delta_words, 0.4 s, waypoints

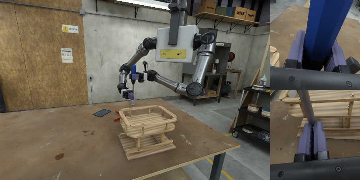R -14 300 934, 53 17 -83, -84 0 -54, 3. L -17 138 918, -87 0 -49, -49 1 87, 32. Base. Camera 519, 1 25 97, 100 -3 0

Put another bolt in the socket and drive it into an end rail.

R right 3 up 1 near 4 tipnear 8 tipright 5 open 3 L right 1 down 3 tipaway 0 close 11 B500500500
